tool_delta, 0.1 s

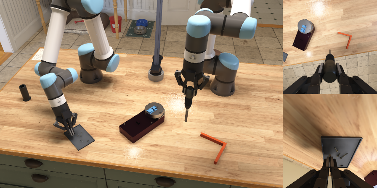R -362 977 903, 27 91 -31, 75 0 66, 2. L 187 660 824, 0 100 0, 94 0 -34, 30. Camera 1025, -1 64 77, 100 1 0

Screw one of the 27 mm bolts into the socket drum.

R499500498500500500498 L500500499500500500470
